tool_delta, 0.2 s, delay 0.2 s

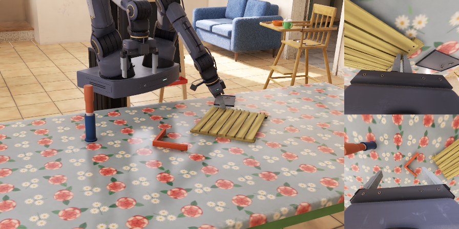R -109 424 1537, 0 100 0, 87 0 49, 110. L 241 655 1843, 43 90 8, -16 -2 99, 6. Base. Camera 1446, 1 36 93, 100 -2 0

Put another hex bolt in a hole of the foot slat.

R500500500500500500501 L501501500500500500514 B500500500
